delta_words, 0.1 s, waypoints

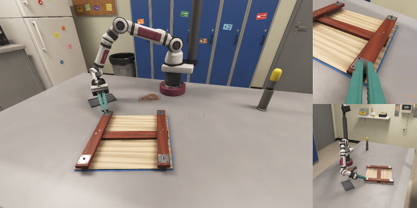R -259 383 590, 34 48 -81, -92 0 -39, 6. Camera 434, -1 52 85, 100 2 0

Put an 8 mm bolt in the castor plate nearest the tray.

R down 1 away 1 ccw 1 close 6
